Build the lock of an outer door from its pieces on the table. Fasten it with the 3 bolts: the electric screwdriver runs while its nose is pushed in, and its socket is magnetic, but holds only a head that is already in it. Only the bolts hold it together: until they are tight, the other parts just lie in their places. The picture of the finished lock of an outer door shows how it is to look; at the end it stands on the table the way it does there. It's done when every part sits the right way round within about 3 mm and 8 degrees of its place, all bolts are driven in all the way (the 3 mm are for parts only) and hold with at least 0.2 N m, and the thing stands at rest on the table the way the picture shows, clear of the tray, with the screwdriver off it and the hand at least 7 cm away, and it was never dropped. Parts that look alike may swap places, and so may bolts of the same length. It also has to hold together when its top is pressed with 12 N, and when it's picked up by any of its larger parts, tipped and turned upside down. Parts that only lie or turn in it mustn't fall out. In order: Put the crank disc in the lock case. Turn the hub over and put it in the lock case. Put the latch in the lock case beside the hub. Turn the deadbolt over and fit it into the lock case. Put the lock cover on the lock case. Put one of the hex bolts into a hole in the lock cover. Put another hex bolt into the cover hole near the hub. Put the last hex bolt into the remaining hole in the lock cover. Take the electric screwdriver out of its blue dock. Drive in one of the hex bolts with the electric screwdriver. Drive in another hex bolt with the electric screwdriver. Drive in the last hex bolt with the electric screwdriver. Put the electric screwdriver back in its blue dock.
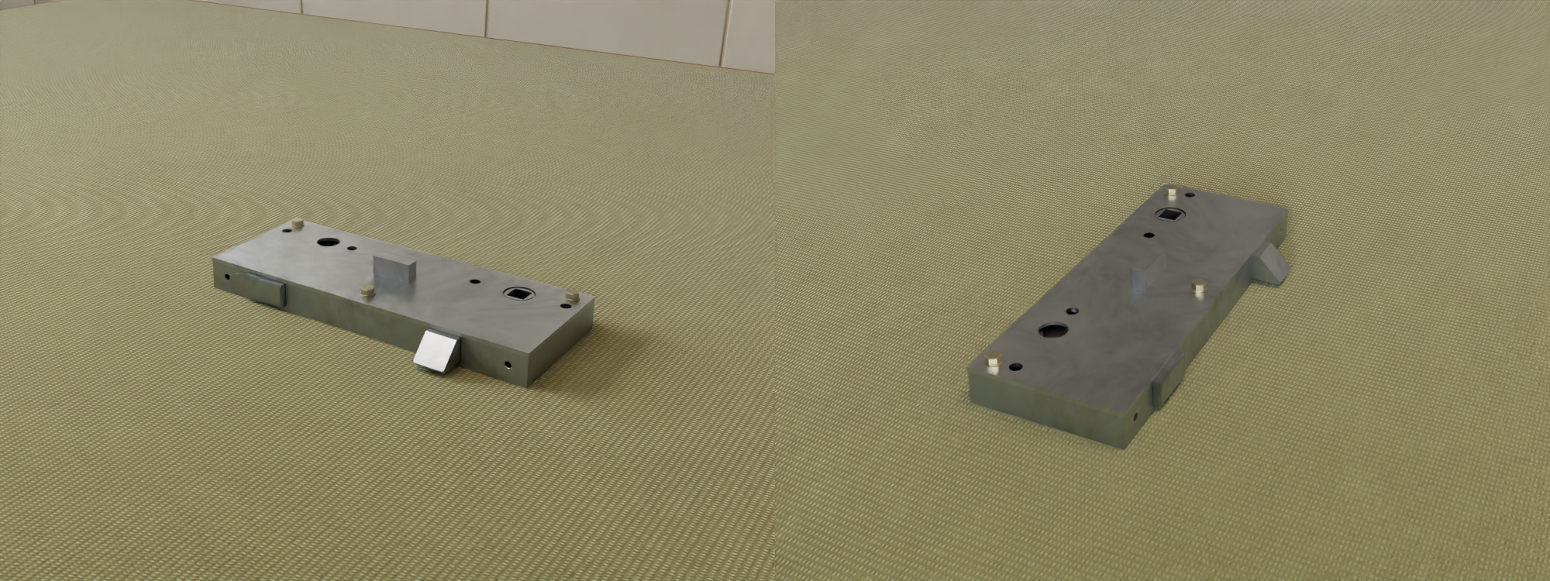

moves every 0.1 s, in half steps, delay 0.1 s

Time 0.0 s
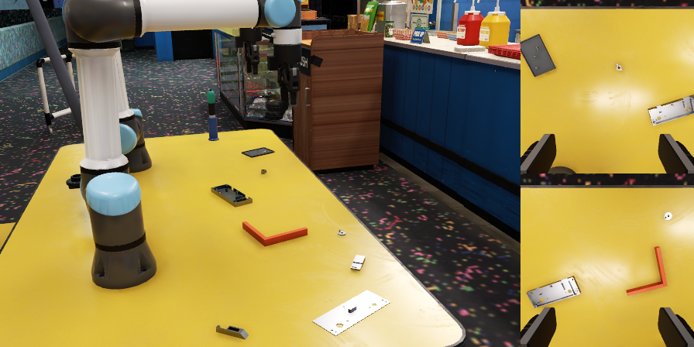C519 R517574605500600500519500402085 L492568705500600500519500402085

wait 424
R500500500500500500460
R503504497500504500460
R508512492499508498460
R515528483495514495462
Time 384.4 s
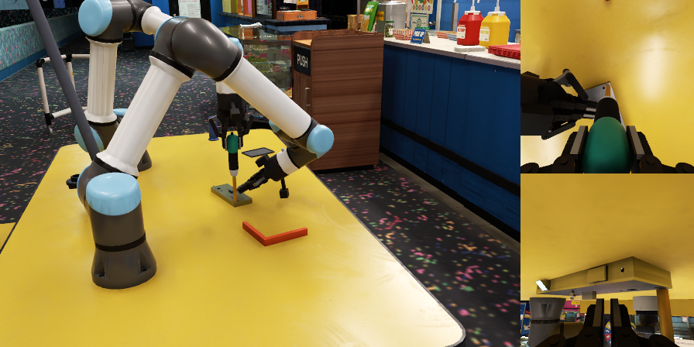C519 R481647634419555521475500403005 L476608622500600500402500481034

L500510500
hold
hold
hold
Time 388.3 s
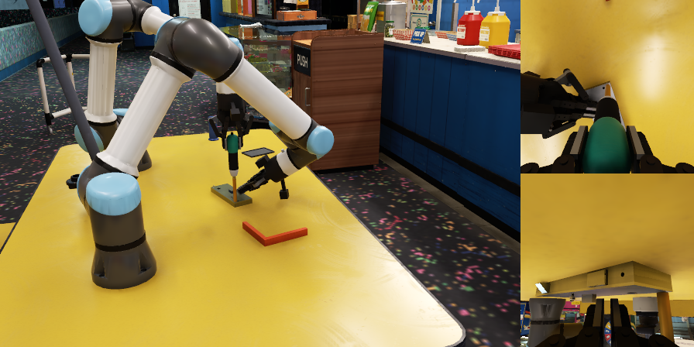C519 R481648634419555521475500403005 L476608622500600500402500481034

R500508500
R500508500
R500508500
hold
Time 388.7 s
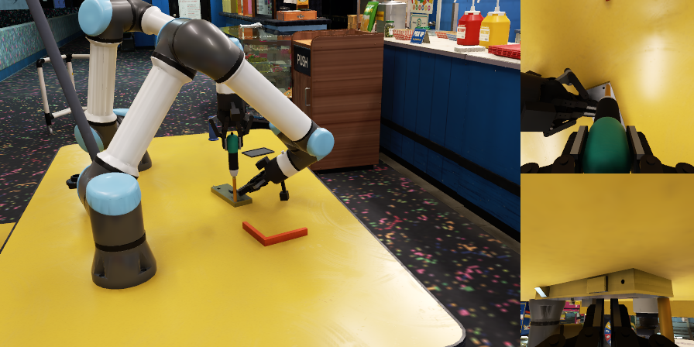C519 R481649634419555521475500403005 L476608622501600500402500481034

hold
hold
hold
hold
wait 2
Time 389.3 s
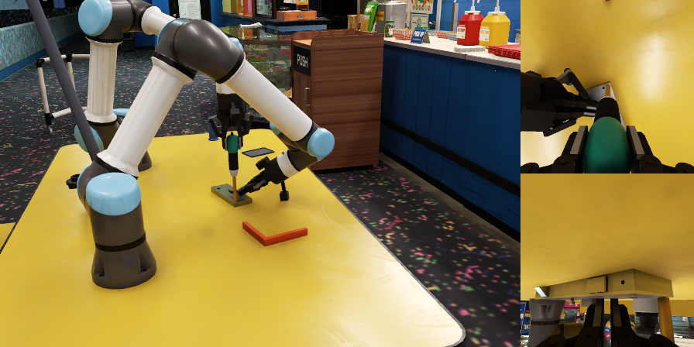C519 R481649634419554522475500403005 L476608622501600500402500481034

hold
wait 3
L500508500
L500504500
L500496500
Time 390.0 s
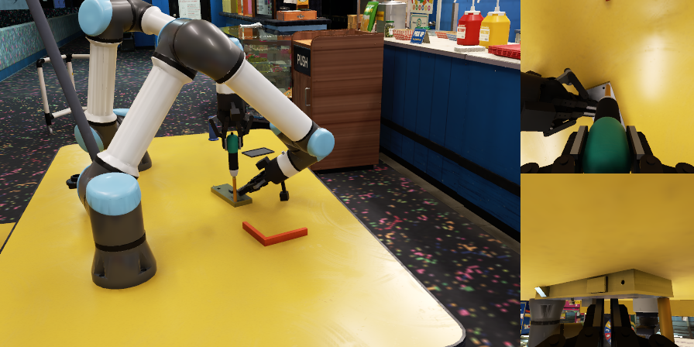C519 R481649634419554522475500403005 L476608622500600500402500481034

L500486502
L499474504
L496458507
L485454527
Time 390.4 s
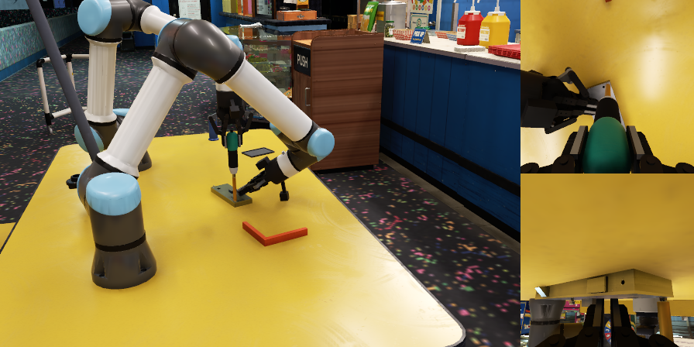C519 R481649634419554522475500403005 L476605623501600500402500481034

L468460554
L459470572
L455480579
L455496579
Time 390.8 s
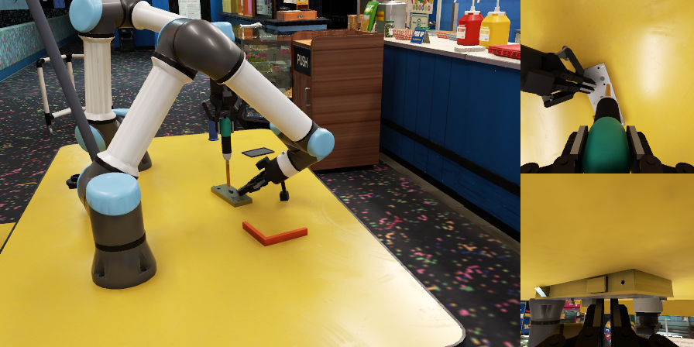C519 R481649634419554522475500403005 L470597633501600499402501481034

L456506576
L460514570
L465518563
L478514540
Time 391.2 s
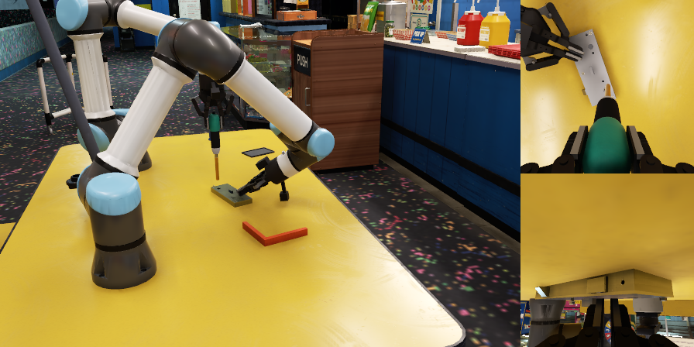C519 R481649634419554522475500403005 L460598649501600499402501481034

L492504515
hold
hold
hold
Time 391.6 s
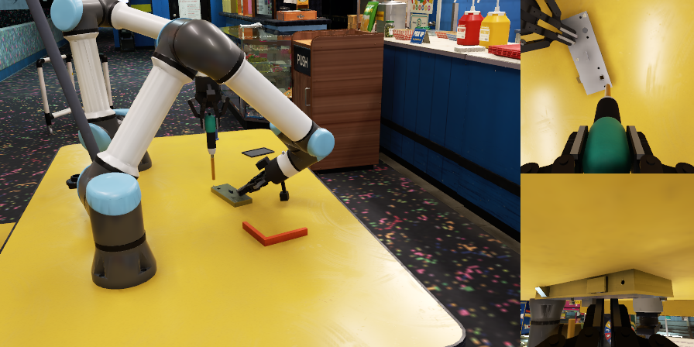C519 R481649634419554522475500403005 L458600655500600500402500481034

hold
hold
hold
hold
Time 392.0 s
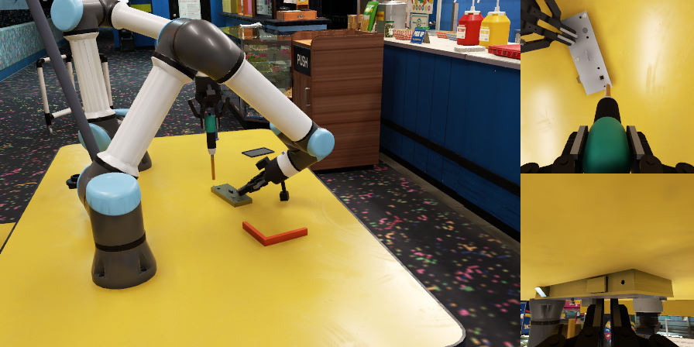C519 R481649634419554522475500403005 L458600655500600500402500481034

hold
hold
hold
hold
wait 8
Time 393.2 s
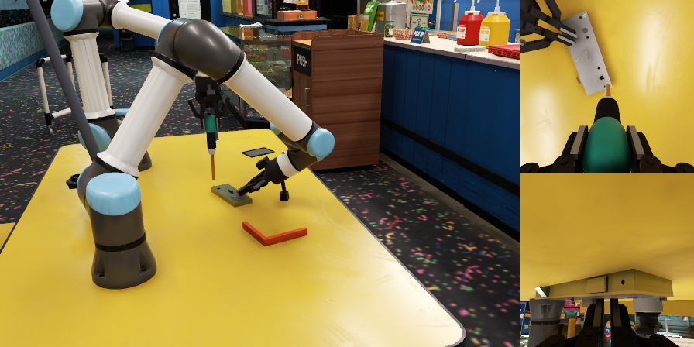C519 R481649634419554522475500403005 L458600655500600500402500481034

hold
hold
hold
hold
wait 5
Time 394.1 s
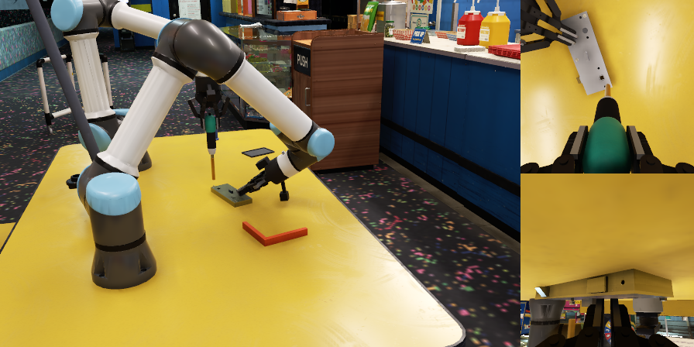C519 R481649634419554522475500403005 L458600655500600500402500481034

L500502502
L500506502
L499512504
L499518506
L499518504
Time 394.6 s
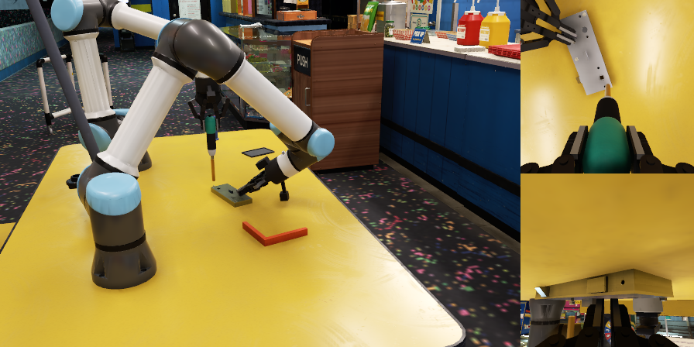C519 R481649634419554522475500403005 L458602655500600500402500481034

L500512502
L502508500
L500506500
hold
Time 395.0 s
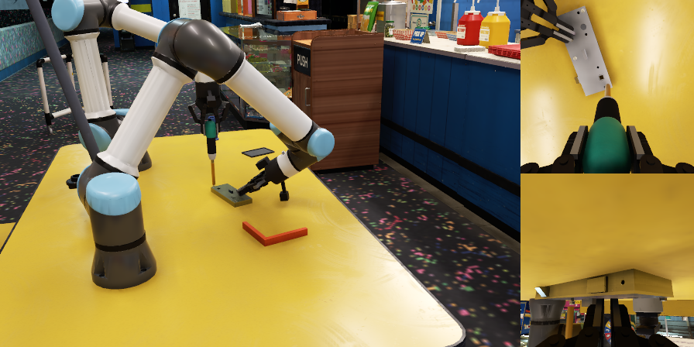C519 R481649634419554522475500403005 L458605656501600500402500481034

hold
hold
hold
hold
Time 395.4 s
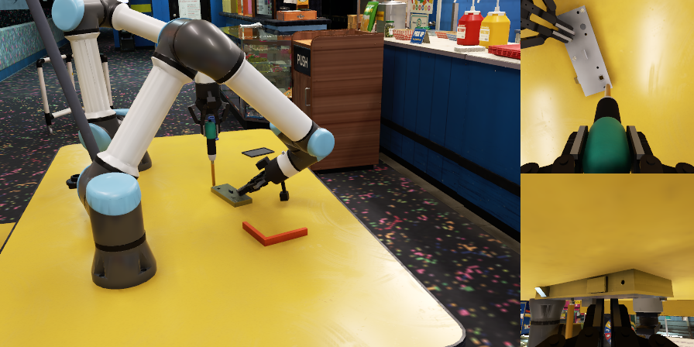C519 R481649634419554522475500403005 L457605656500600500402500481034

hold
L500500500
L500502500
hold
L498502500
L496502499
L496502499
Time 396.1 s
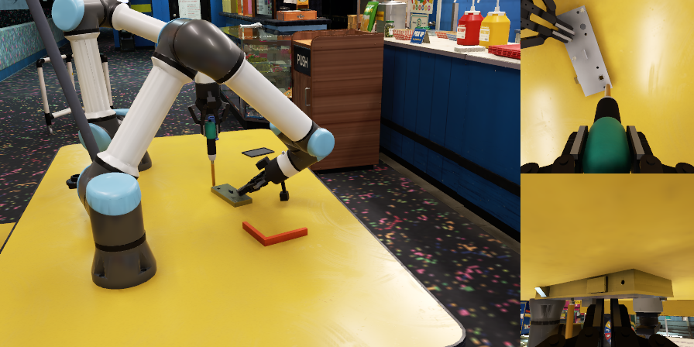C519 R481649634419554522475500403005 L457605656500600500402500481034

hold
hold
hold
L500500500
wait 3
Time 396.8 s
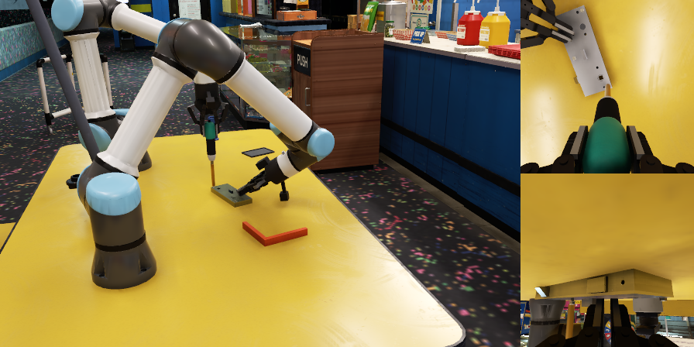C519 R481649634419554522475500403005 L457606656501600500402501481034

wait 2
L500502500
L500504500
L500508500
L500508500
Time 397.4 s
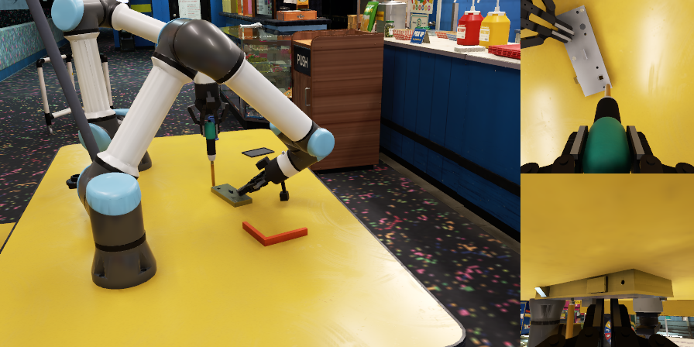C519 R481649634419554522475500403005 L457606656501600500402501481034

L500506500
L502508500
hold
L500506500
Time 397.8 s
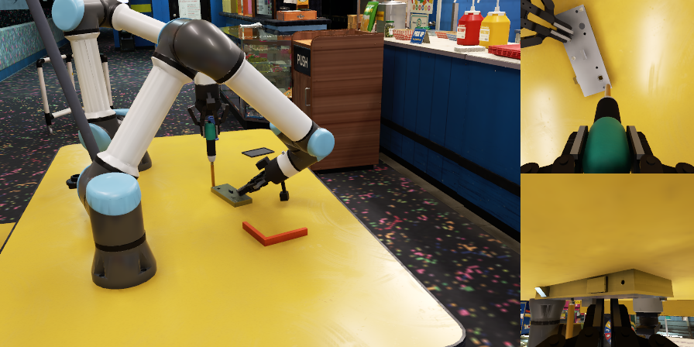C519 R481649634419554522475500403005 L457607656500600500402500481034

L498506501
L498508501
L498508500
hold
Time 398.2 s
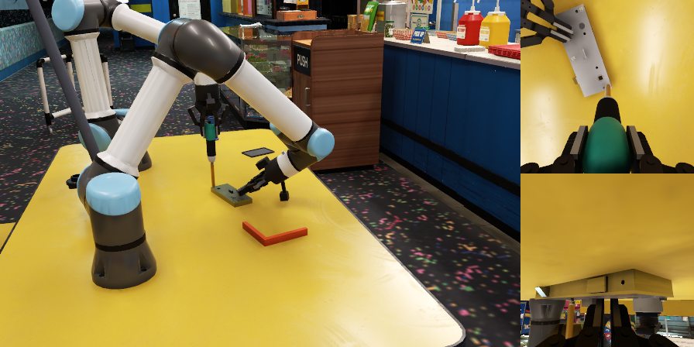C519 R481649634419554522475500403005 L457607656501600500402501481034

L499508498
hold
L500508498
L502508499
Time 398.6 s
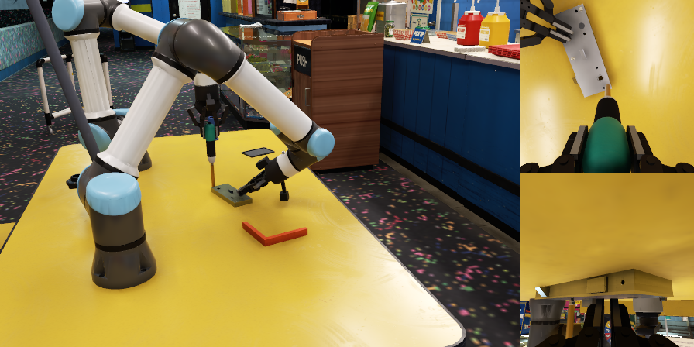C519 R481649634419554522475500403005 L457607655501600501402501481034

hold
L500508500
L500510502
hold
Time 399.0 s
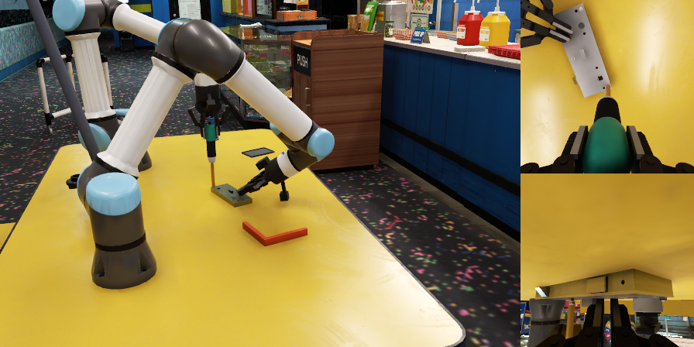C519 R481649634419554522475500403005 L457607655500600501402500481034

L500508500
hold
hold
L500510500
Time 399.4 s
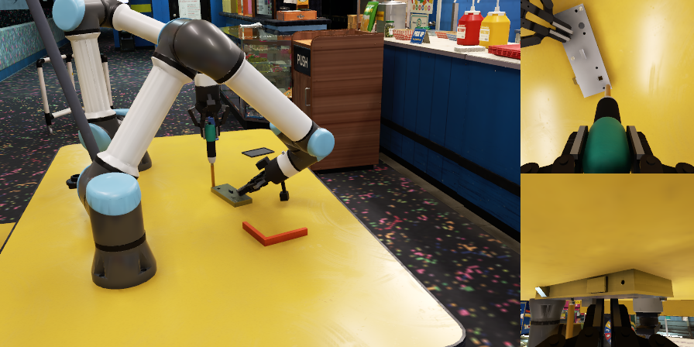C519 R481649634419554522475500403005 L457608656500600500402500481034

hold
hold
hold
hold
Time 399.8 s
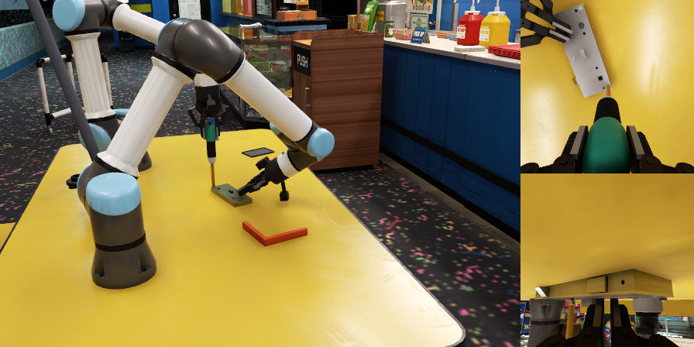C519 R481649634419554522475500403005 L457608656500600500402500481034

hold
hold
L500510500
hold
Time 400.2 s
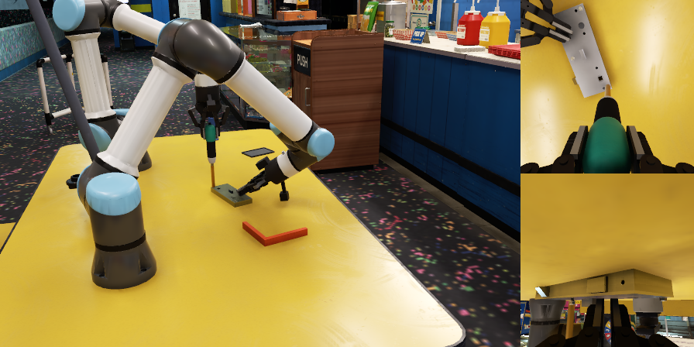C519 R481649634419554522475500403005 L457608656500600500402500481034

hold
hold
hold
hold
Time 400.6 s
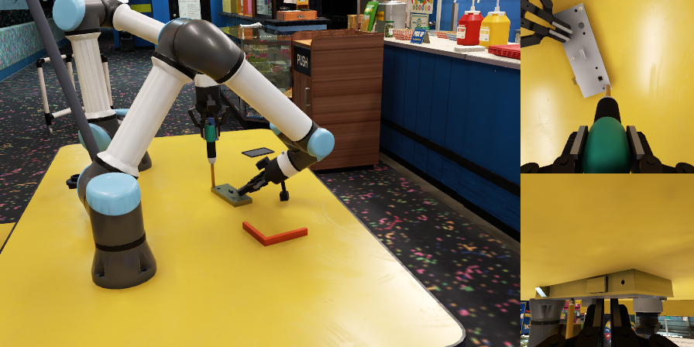C519 R481649634419554522475500403005 L457608656500600500402500481034

hold
hold
hold
hold
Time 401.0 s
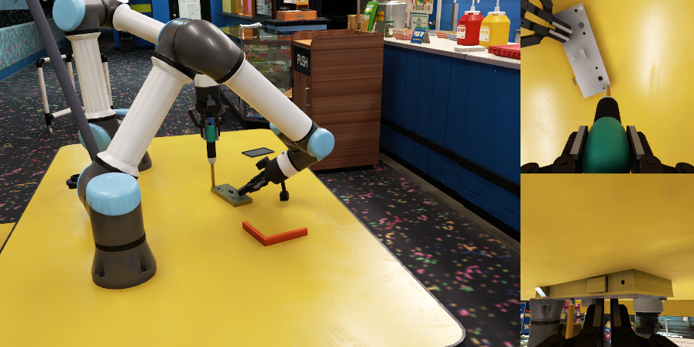C519 R481649634419554522475500403005 L457608656500600500402500481034

hold
hold
hold
hold
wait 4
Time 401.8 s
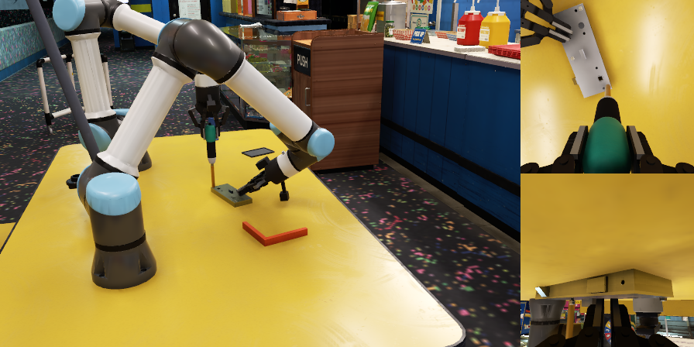C519 R481649634419554522475500403005 L457608656500600500402500481034

hold
hold
hold
hold
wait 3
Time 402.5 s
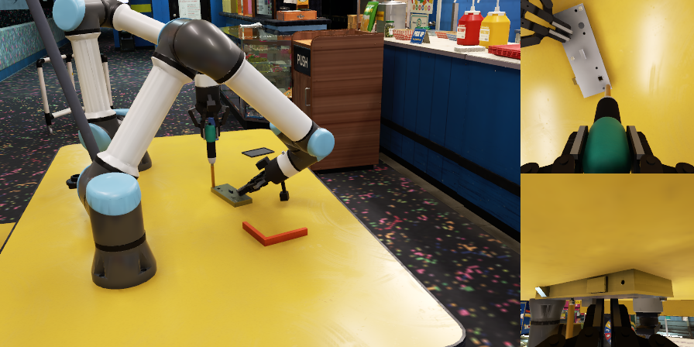C519 R481649634419554522475500403005 L457608656500600500402500481034

hold
hold
hold
hold
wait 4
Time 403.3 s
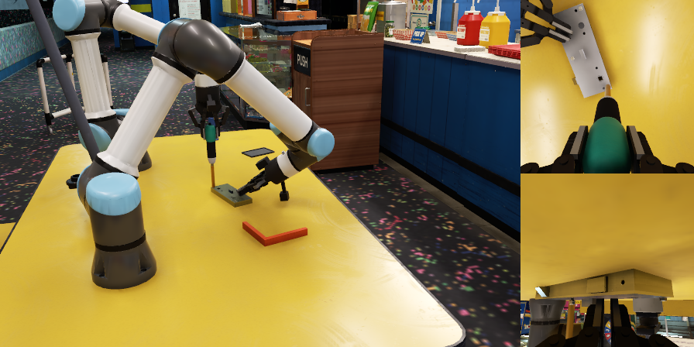C519 R481649634419554522475500403005 L457608656500600500402500481034

L500506500
L498502500
L498496500
L498488500
L500478500
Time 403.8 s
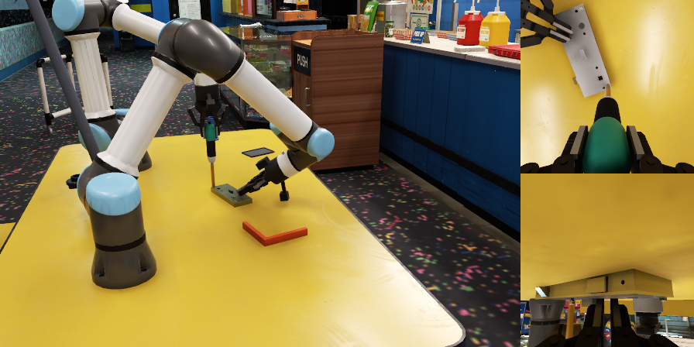C519 R481649634419554522475500403005 L457607655501600500402501481034

L505464497
L526458486
L546462474
L559476463
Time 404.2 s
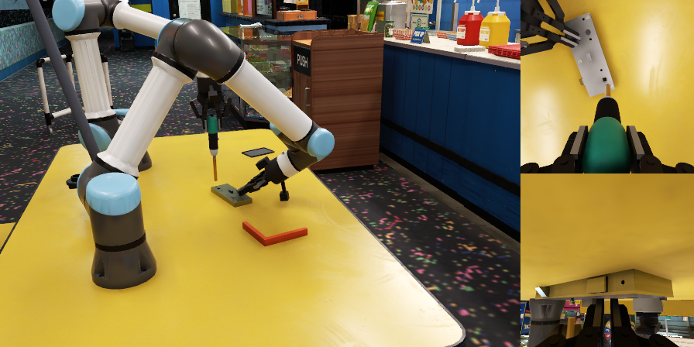C519 R481649634419554522475500403005 L461600653501600500402500481034

L565490457
L561506462
L551514472
L531512483
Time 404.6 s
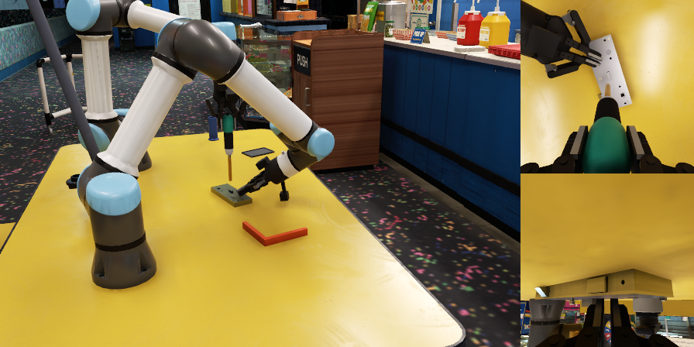C519 R481649634419554522475500403005 L473599645500600500402500481034

hold
hold
hold
hold
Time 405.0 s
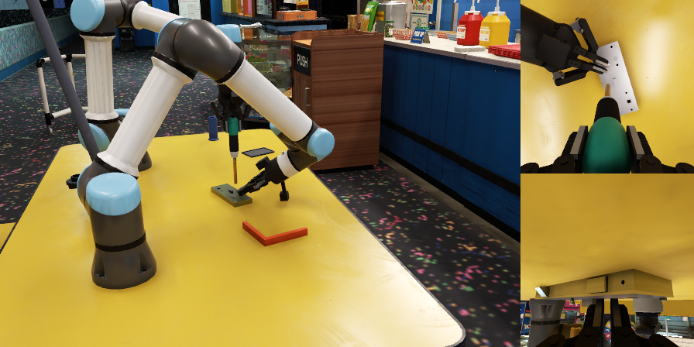C519 R481649634419554522475500403005 L476600644500600500402500481034

hold
hold
hold
hold
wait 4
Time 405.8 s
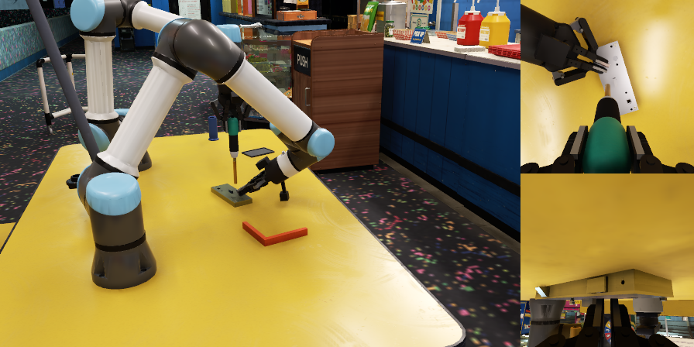C519 R481649634419554522475500403005 L476600644500600500402500481034

hold
hold
hold
hold
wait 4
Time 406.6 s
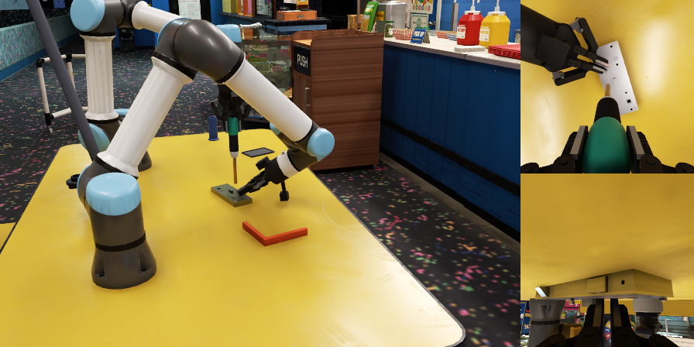C519 R481649634419554522475500403005 L476600644500600500402500481034

hold
hold
hold
hold
hold
